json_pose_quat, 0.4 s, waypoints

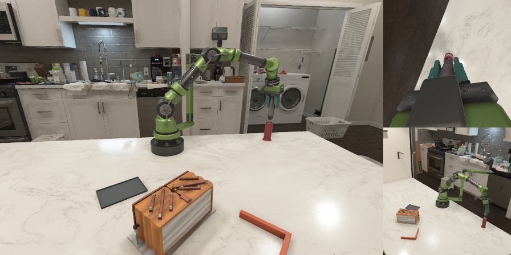R 361 452 202, 6 33 -94, 99 -17 1, 33. Camera 634 -599 417, -59 74 -33, 78 62 0
{"arm": {"position": [0.361, 0.452, 0.202], "rotation": [0.108, -0.752, -0.636, -0.133], "gripper": 0.033}}

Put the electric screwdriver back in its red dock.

{"arm": {"position": [0.360, 0.451, 0.180], "rotation": [0.113, -0.752, -0.635, -0.133], "gripper": 0.023}}
